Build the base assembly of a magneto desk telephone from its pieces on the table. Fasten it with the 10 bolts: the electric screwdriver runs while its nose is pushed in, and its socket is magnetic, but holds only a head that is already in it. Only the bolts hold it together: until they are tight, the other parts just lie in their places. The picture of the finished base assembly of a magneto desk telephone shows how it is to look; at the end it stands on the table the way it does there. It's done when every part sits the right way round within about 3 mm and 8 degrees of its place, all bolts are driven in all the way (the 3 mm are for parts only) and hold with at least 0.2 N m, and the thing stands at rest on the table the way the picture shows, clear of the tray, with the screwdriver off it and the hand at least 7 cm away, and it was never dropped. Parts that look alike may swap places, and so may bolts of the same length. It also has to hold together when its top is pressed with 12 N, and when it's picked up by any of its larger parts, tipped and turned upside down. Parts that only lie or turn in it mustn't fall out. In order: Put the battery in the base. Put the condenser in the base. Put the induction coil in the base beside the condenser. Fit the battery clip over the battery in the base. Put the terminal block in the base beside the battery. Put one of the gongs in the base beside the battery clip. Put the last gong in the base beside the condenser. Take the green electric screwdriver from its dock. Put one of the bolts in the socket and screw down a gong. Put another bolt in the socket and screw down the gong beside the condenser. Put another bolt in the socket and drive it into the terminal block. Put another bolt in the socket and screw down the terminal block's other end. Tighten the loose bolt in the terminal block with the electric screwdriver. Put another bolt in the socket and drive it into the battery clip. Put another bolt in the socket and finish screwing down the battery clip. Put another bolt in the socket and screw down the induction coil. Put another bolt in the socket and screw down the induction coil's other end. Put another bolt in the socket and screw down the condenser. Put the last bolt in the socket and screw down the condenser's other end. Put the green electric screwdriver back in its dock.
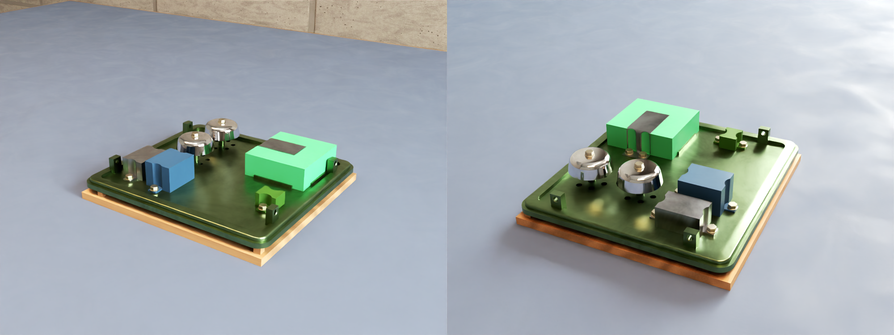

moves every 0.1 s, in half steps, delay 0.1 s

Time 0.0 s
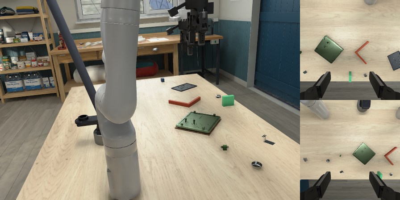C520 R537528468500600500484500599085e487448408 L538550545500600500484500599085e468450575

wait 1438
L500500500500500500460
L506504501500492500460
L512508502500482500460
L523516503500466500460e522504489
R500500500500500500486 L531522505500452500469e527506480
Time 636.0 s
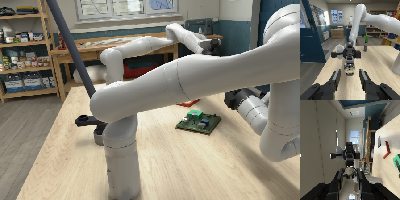C520 R562561462484474595496597526031e556514352 L561559470515529406401500485046e531533622

L502504483
L504504484
L503504486
L501502489
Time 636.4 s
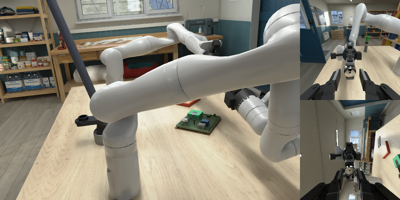C520 R562561462484474595496597526031e556514352 L562560466515529405401501485046e533532619

L503502495500498500500
L500502496
hold
hold
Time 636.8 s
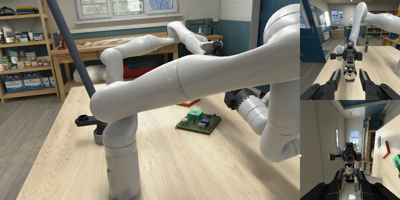C520 R562561462484474595496597526031e556514352 L562561465515529405401501484046e533530618

hold
L500500500500500500478
hold
hold
hold
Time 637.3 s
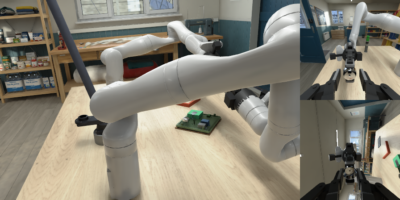C520 R562561462484474595496597526031e556514352 L562560465516529405401501484032e533529618

hold
hold
hold
hold
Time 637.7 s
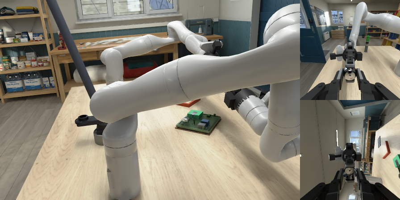C520 R562561462484474595496597526031e556514352 L562560465516529405401501484031e533529618

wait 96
R500500500500500500514
R500500500500500500512
hold
hold
R500500500
hold
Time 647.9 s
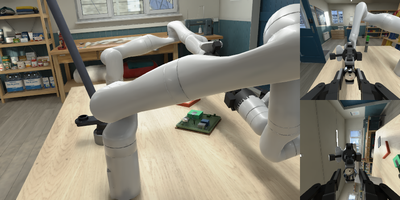C520 R562561462484474595496597526044e556514352 L562561465515529405401501484031e533529618

R501500498
R500502496
R500502491497500501500
R501504485494500499500
R503504481488500498500 L499500502
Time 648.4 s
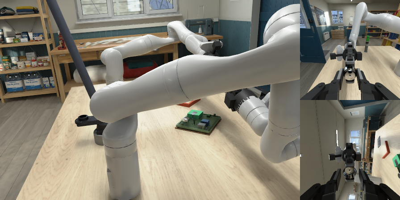C520 R562562461484474595496597525044e555514352 L562561465515529405401501484031e533530618

R505506478480502496500 L497504505505500503500
R505504478472500497500 L491512513512498504500
R504504480466500495500 L484518521519498508500e483442498
R503504486463500494500 L479526527526496511500
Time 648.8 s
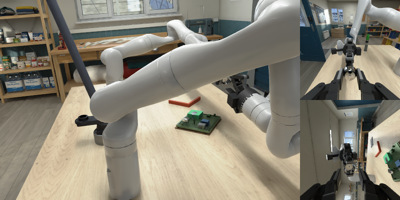C520 R563563456484491598498600509044e547498354 L560562467515534407401499483031e531523618

R502504488463500494500 L478532533532496513500e474422489
R502504488463498494500 L473538538535496512500
R505506487461500493500 L474542540536494513500
R505506487461500493500 L473544538536494513500
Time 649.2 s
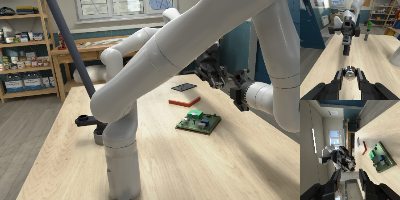C520 R564564453484515598502599485044e540484360 L556568473514552416402495480031e527510616

R505506487460500494500 L474544536536494513500
R506506485460500494500 L473546538536494513500
R505506487463498494500 L473544538535494512500
R507506488463500494500 L473544538535492512500e491454450
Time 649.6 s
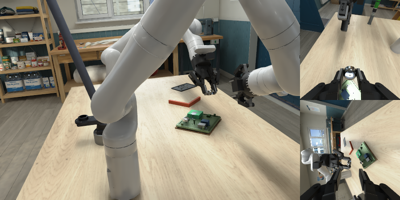C520 R565565450486543589506590458044e529469372 L550578481512573433404492474031e522495608

R507506488461500493500 L472544535536492513500
R505506487461500493500 L476544532537492511500
R505508487460500494500 L477544531536492508500
R507508488460500494500 L478546529536492508500
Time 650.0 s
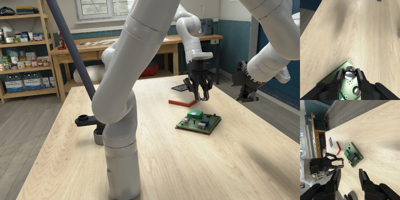C520 R566567447489568572511573432044e517458386 L544589490508590457407492465031e521484592

R507506488461498493500 L479550530536490508500
R507506488461500493500 L483552527536490508500
R506506489461500493500 L484554521535490507500
R506508489460500494500 L485552515531492505500e525516420
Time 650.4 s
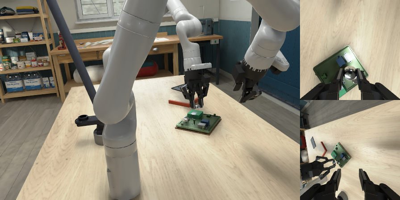C520 R568568445492586550513551415044e509454396 L540599496504598482410496457031e523482575

R504508488460500494500 L490546510525494504500
R506506489460498494500 L494536508519496503500
R506508489460498494500 L496522503512498502500
R505510491463500494500 L497512501
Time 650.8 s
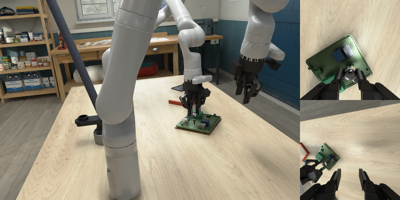C520 R569570442495596528515528405044e507453403 L539607498502600498412500453031e527486566

R504506493467500494500 L501504498
R503504495473500495500
R502504496481500497500
R499504497487500500500
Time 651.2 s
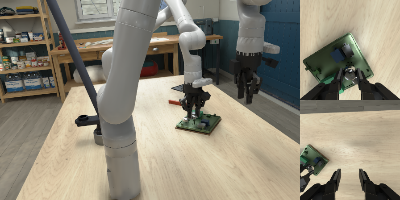C520 R570571441500600504516504401044e507453411 L538609498501600500412501453031e528487563

hold
hold
hold
hold
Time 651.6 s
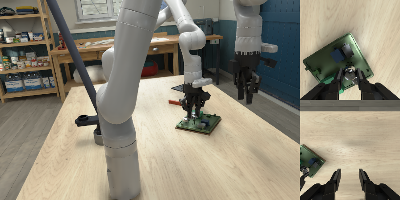C520 R570571440500600500516500401044e507454412 L538609498501600500412501453031e528487564

R500500500
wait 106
L500504500
L502510501
L500516500
L500518500
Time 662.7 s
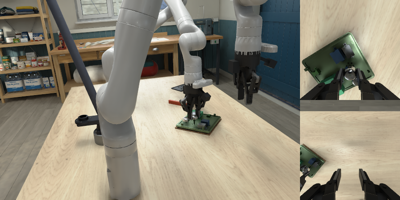C520 R570571440500600500516500401044e507454412 L539610498501600500412501453031e528487563

L500516500
L500514500
L500510500
L500508500
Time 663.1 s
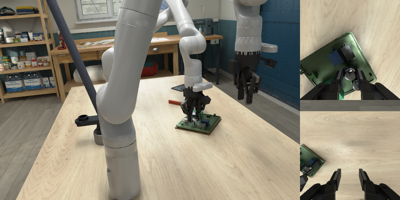C520 R570571440500600500516500401044e507454412 L539614498501600500412501453031e529489562

L501504498
hold
L498502499
L500502500
hold
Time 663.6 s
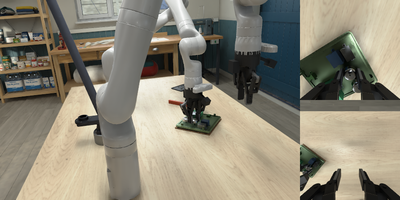C520 R570571440500600500516500401044e507454412 L539615498501600500412501453031e530489562

hold
hold
hold
hold
hold
hold
hold
hold
hold
hold
hold
hold
hold
hold
hold
hold
hold
hold
hold
hold
hold
hold
hold
hold
hold
hold
hold
hold
hold
hold
hold
hold
hold
hold
hold
hold
hold
hold
hold
hold
hold
hold
hold
hold
hold
hold
hold
hold
hold
hold
hold
hold
hold
hold
hold
hold
hold
hold
hold
hold
hold
hold
hold
hold
hold
hold
hold
hold
hold
hold
hold
hold
hold
hold
hold
hold
hold
hold
hold
hold
hold
hold
hold
hold
hold
hold
hold
hold
hold
hold
hold
hold
hold
hold
hold
hold
hold
hold
hold
hold
hold
hold
hold
hold
L502502501
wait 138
L502502501500500500514
L502502501500500500508
hold
hold
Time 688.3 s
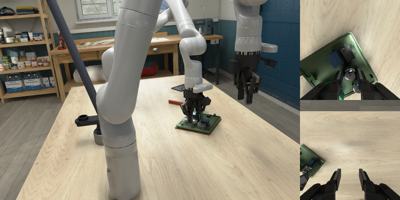C520 R570571440500600500516500401044e507454412 L539615498501600500412501453032e530489562

R500500500500500500513
R498498492 L500496500
R495496484 L499492502
R491490466 L499482502
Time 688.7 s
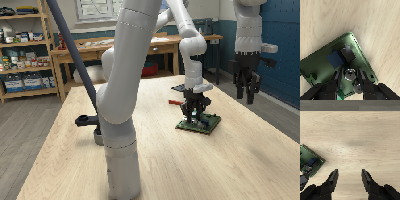C520 R570571440500600500516500401057e507454412 L539615498501600500412501453040e530490562

R485486451 L500474504502498501500
R482480429 L501464514
R477480413 L501458532500496500468
R474478404 L499456556500494500500e471468559
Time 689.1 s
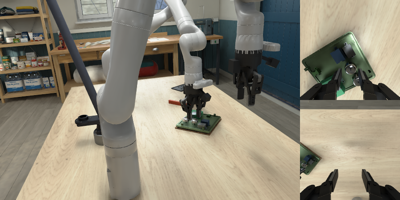C520 R567568430500600500516500401057e501451408 L539609499501600501412501452040e527486564

R471480407 L499460574500492500500
R469480406 L498470592499490502500
R471480402 L499478599499490502500
R468480403 L498486606499490502500e456478586
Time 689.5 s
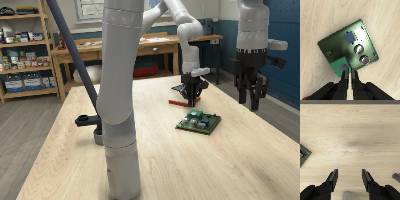C520 R561564410500600500516500401057e491449402 L539601514502600501415502448005e519479578

R468482403 L498488606500490500500
R468482403 L499490608502490501500
R471482402 L500492605499490502500e452492576
R468482403 L502496606499490502500
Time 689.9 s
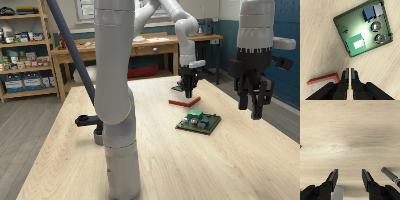C520 R554560389500600500516500401057e483448399 L538598536501600501419501441005e509474594

R467484405 L502498606500490500500
R465484404 L500500605502490501500e450500564
R466484402 L500502606502490501500
R466486402 L499504604499492502500
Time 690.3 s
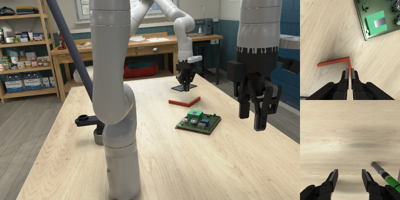C520 R547556369500600500516500401057e480447398 L539597559501600500423501436005e498473610

R468486403 L499506604500490500500
R465490404 L498508606502490501500e453512554
R465494404 L500508606502490501500
R464498406 L500510606500490500500
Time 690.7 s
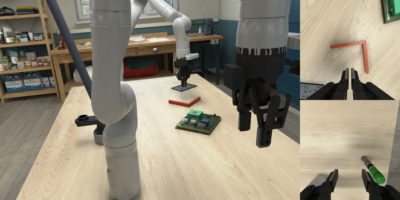C520 R540553348500600500516500401057e482448395 L538598581501600500428501431005e487474622

R464500406 L499512604500490500500
R467510414 L496516605500490500500
R471520428 L497516603500490500500e465526545
R480526448 L497520603502490501500
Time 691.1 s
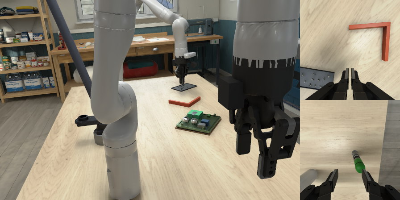C520 R532554327500600500516500401057e490450387 L538601606500600500434500425005e476480635

R487528466 L501522600502490501500
R494524481 L501528591500492500500e484536539
R498516492 L500536584500492500500
L501538566502492501500
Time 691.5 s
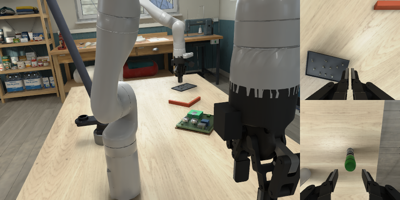C520 R529560320500600500516500401057e493451383 L538607627500600499439499421005e472487643

L503534549
L501526528501496498500
L500518513
L500510504
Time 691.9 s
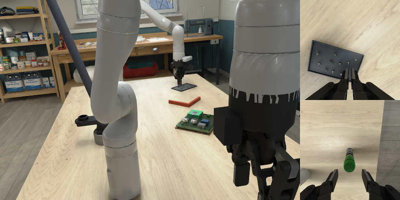C520 R529560320500600500516500401057e493451383 L538613636500600500442500419005e472491646

hold
hold
hold
hold
hold
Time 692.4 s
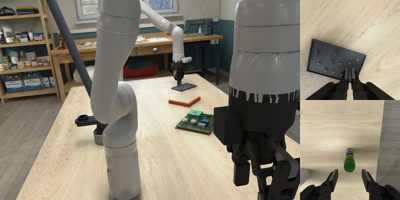C520 R529560320500600500516500401057e493451383 L538614636500600500442500418005e472492646

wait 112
R500504500
R500508500
R499514502
R499518502
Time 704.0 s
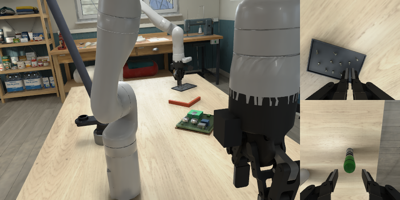C520 R529561320500600500516500401057e493451383 L538614636500600500442500418005e472492646

R500524500
R500528500
R499530502
R499530502
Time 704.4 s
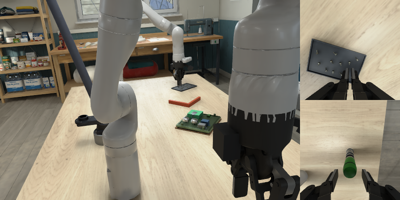C520 R529567320500600500516500401057e495452381 L538614636500600500442500418005e472492646

R500528500
R500526500
R501524498
R500524500
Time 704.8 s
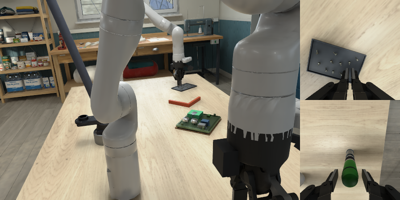C520 R529572320499600500516500401057e497452380 L538614636500600500442500418005e472492646

R500522500
R498522499
R498522499
R499520502
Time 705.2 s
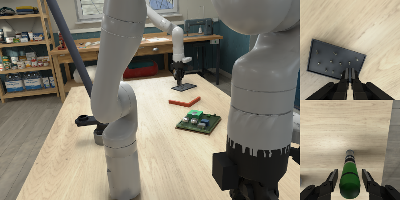C520 R529578320499600500516500401057e499453378 L538614636500600500442500418005e472492646

R502514501
R500510500
R500504500
hold
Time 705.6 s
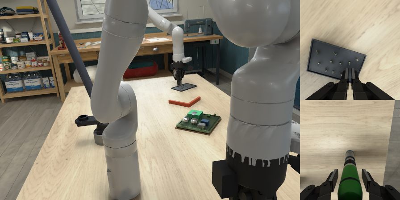C520 R529580320500600500516500401057e500454377 L538614636500600500442500418005e472492646

hold
R500500500501500498472
R500500500
R500500500500500500500
hold
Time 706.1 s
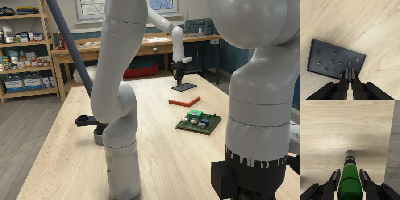C520 R529580320500600500515500401038e500454377 L538614636500600500442500418005e472491646

hold
hold
hold
hold
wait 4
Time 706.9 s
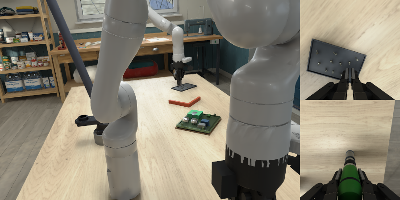C520 R529580320500600500516500401038e500454377 L538614636500600500442500418005e472491646

hold
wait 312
L500502500500502500500
L502506501500506500500
L503514499499512502500
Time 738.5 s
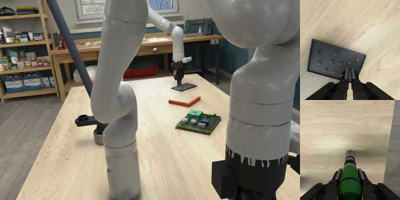C520 R529580320500600500516500401038e500454377 L538615637500600500441500420005e473492647

L504520502500516500500e506522514
L504520502500516500500
L502516501500510500500
L505510498
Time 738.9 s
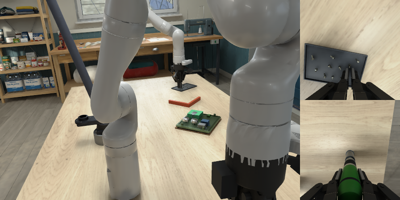C520 R529580320500600500516500401038e500454377 L539618637500600500433500426005e474495649

hold
L503502499
L501502498
hold
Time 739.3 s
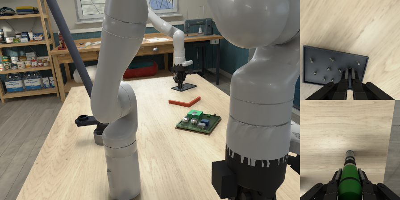C520 R529580320500600500516500401038e500454377 L540619636500600500433500426005e475496649

L500502500
L500502500500500500495
hold
hold
hold
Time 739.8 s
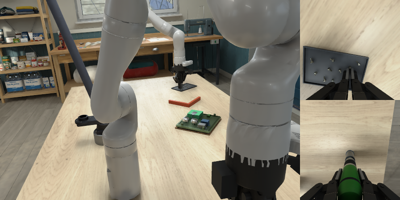C520 R529580320500600500516500401038e500454377 L540619636500600500433500426002e475496649

hold
hold
hold
hold
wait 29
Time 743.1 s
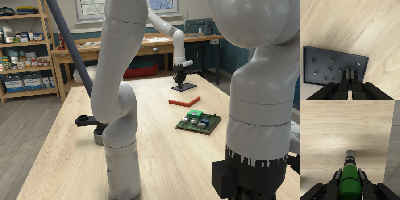C520 R529580320500600500516500401038e500454377 L540619636500600500433500426002e475496649

hold
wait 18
R500498500
R500494500 L500498500
R500486500 L501490498499502502500
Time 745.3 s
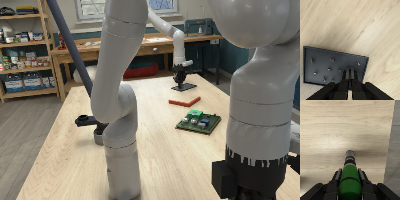C520 R529580320500600500516500401038e500454377 L540619636500600500433500426002e475496649

R500474500 L503478495497506501500
R501462498 L504464484493510501500
R501450498 L501454469486514501500
R501442498 L501452448478522502500e483508511
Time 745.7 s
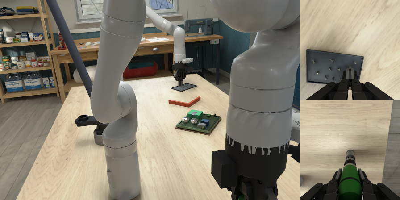C520 R529575321500600500516500401038e498453378 L540614634499600496429497430002e474495649

R498440499 L501456430474528502500
R497440501 L502466412470530502500
R500438500 L501472401468532501500e508540523
R506440510502500501500 L502480394467532498500
